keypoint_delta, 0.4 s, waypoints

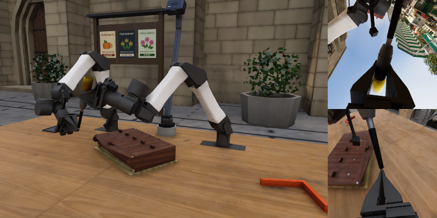R -346 261 912, 59 54 -59, -69 -3 -72, 2. L -294 120 861, -90 -39 18, -27 20 -94, 29. Camera 368, 0 19 98, 100 -1 0

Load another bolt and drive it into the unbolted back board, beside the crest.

R500499499498496495504496501 L500500500501499504499501496
